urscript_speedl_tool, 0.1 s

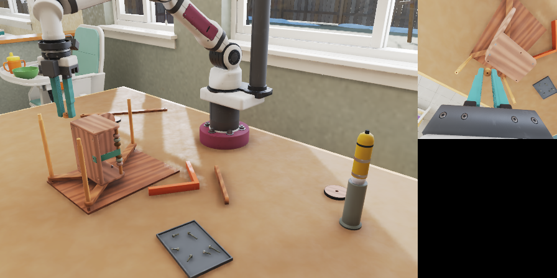R -353 294 847, 0 100 1, 97 0 -24, 17. Camera 1261, 0 40 92, 100 0 0

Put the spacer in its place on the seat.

speedl(in_tool([0.045, 0.002, 0.022, 0.00, 0.00, 0.00]), a=5)
rq_move(255)
